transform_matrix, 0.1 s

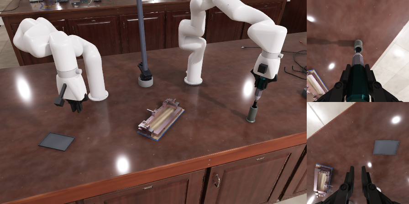R 530 -427 270, 0 0 -100, -50 -87 0, 16. L 548 455 235, -1 0 -100, 88 47 -1, 30. Camera 1365 -339 839, -78 23 -58, 28 96 0
right matrix: 0.865 -0.501 0.004 0.530 -0.501 -0.865 0.002 -0.427 0.002 -0.004 -1.000 0.270; gripper: 0.016
left matrix: -0.470 0.883 -0.006 0.548 0.883 0.470 0.000 0.455 0.003 -0.005 -1.000 0.235; gripper: 0.030

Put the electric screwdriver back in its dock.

left matrix: -0.471 0.882 -0.002 0.548 0.882 0.471 0.002 0.455 0.003 -0.001 -1.000 0.200; gripper: 0.000
